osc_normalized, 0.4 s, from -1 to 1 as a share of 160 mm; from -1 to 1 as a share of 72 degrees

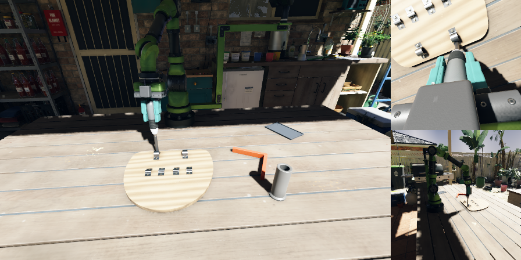R 314 -87 167, 15 -3 -99, -24 -97 0, 32. Camera 906 29 422, -88 5 -47, 7 100 -2

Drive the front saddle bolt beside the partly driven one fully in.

[-0.002, 0.001, -0.010, 0.000, 0.000, 0.000, 0.99]
